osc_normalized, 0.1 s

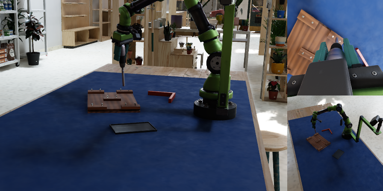R 452 -193 187, 19 -21 -96, -41 -91 12, 37. Camera -34 1545 434, 20 -95 -23, -98 -21 2

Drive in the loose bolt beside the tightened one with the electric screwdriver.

[-0.002, -0.024, 0.002, 0.047, -0.021, 0.010, 1.00]
